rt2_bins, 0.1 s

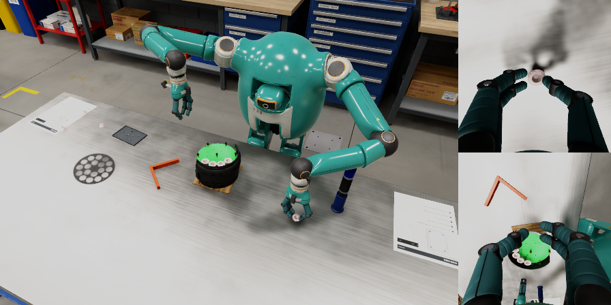R 342 -299 252, 0 1 -100, -100 4 0, 17, tips 0 -18 145, 12 17 146, -12 17 146. L 475 235 32, 2 7 -100, 26 96 7, 24, tips 0 21 145, 12 -20 147, -12 -20 146. Base. Camera 1240 311 1007, -68 -31 -67, -41 91 -1

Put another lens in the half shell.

0 128 128 128 128 128 128 220 128 128 128 128 128 128 128 128 128 128 128 128 128 128 128 222 128 124 128 128 133 128 128 133 127 128 128 128
